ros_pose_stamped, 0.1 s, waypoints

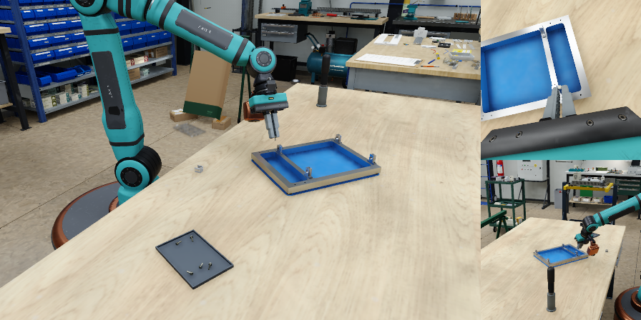R 566 6 87, 32 -38 -87, -76 -65 1, 6. Base. Camera 812 -1023 518, -29 85 -44, 94 33 0
pose: {position: {x: 0.5660, y: 0.0060, z: 0.0873}, orientation: {x: 0.877, y: -0.405, z: 0.233, w: 0.111}}
gripper: {position: 0.0060}
base: {forward: 0.0000, left: 0.0000, turn_left: 0.000}

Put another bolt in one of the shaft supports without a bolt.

pose: {position: {x: 0.5696, y: 0.0280, z: 0.0535}, orientation: {x: 0.877, y: -0.388, z: 0.257, w: 0.119}}
gripper: {position: 0.0000}
